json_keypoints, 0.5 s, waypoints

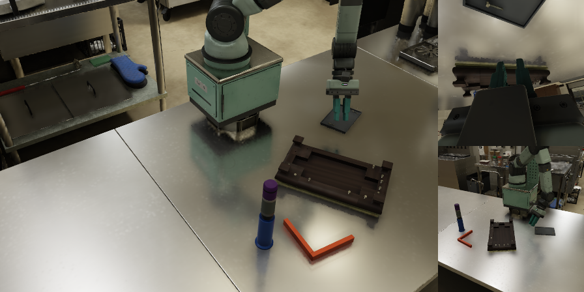R 295 229 78, 44 -29 -85, 56 83 0, 19. Camera 972 -708 882, -63 42 -65, 56 83 0
{"arm": {"points": [242.5, 263.1, 180.5, 283.7, 212.2, 78.0, 305.7, 244.8, 78.2]}}

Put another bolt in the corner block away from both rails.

{"arm": {"points": [159.7, 249.6, 149.3, 243.8, 222.7, 66.0, 247.7, 258.8, 66.2]}}
